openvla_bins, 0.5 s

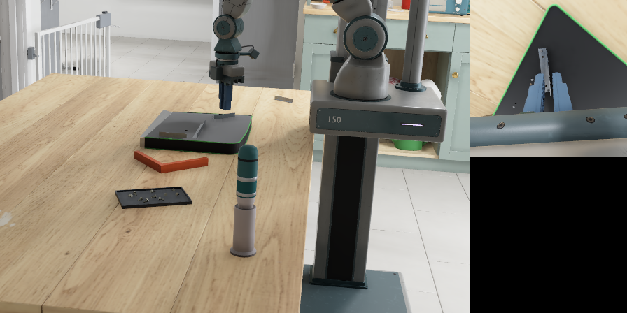R -29 -146 2228, -5 95 29, 58 27 -77, 10. Base. Camera 581, 4 -96 -29

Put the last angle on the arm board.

128 125 126 128 128 128 23 128 128 128
